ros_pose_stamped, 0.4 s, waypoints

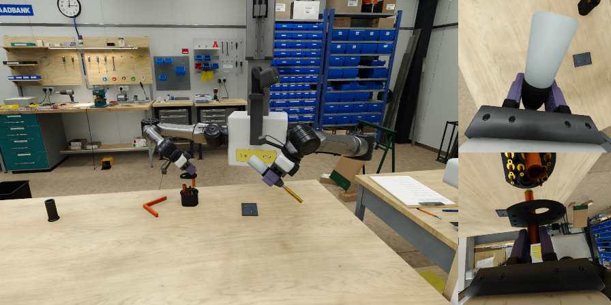R 223 -305 188, -33 58 -75, -87 -49 1, 20. L 573 92 329, -10 -57 -82, -98 18 0, 37. Base. Camera 1398 116 689, -93 -18 -32, -19 98 -1
right_pose: {position: {x: 0.2235, y: -0.3051, z: 0.1878}, orientation: {x: -0.805, y: 0.474, z: 0.311, w: 0.175}}
right_gripper: {position: 0.0201}
left_pose: {position: {x: 0.5730, y: 0.0917, z: 0.3288}, orientation: {x: 0.612, y: -0.731, z: 0.194, w: 0.231}}
left_gripper: {position: 0.0374}
base: {forward: 0.0000, left: 0.0000, turn_left: 0.000}

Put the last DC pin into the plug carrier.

right_pose: {position: {x: 0.2243, y: -0.3053, z: 0.1628}, orientation: {x: -0.804, y: 0.475, z: 0.312, w: 0.174}}
right_gripper: {position: 0.0001}
left_pose: {position: {x: 0.5742, y: 0.0924, z: 0.3306}, orientation: {x: 0.612, y: -0.731, z: 0.195, w: 0.231}}
left_gripper: {position: 0.0000}
base: {forward: -0.0006, left: -0.0001, turn_left: 0.000}
